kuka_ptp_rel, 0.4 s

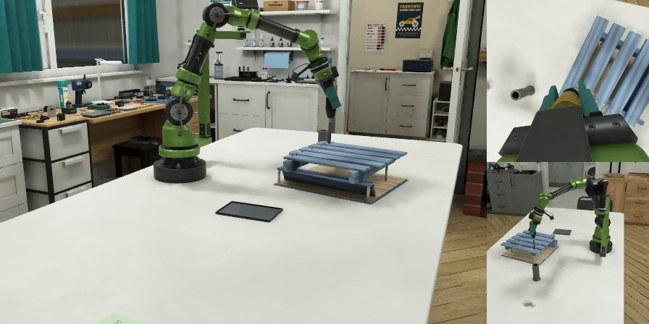R joints -35 18 1 92 -21 54 1, 423 289 227, 38 17 -91, 42 -91 0, 41. Camera 847 -1303 430, -42 88 -24, 90 43 0

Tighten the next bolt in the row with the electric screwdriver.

PTP_REL {A1 1.58, A2 -2.59, A3 -0.05, A4 1.63, A5 0.78, A6 0.93, A7 -2.52}
GRIP(20.0)
